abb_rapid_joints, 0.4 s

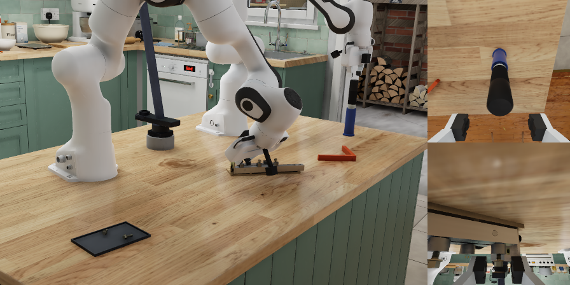R joints 12 31 21 124 18 57 -151, 401 -58 813, -61 11 -78, -17 -99 0, 25. L joints 16 -10 -56 137 -11 49 -35, 430 666 1015, 0 0 -100, 5 100 0, 62. Camera 1260 -1361 1295, -58 77 -27, 79 61 3
T_ROB_R: MoveAbsJ [12.2,31.0,20.6,124.3,17.7,57.2,-151.0], vmax, fine, tool0;
T_ROB_R: g_MoveTo 24.7;
T_ROB_L: MoveAbsJ [16.5,-9.7,-55.8,137.1,-10.7,48.9,-34.9], vmax, fine, tool0;
T_ROB_L: g_MoveTo 61.8;

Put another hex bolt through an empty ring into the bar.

T_ROB_R: g_MoveTo 14.7;
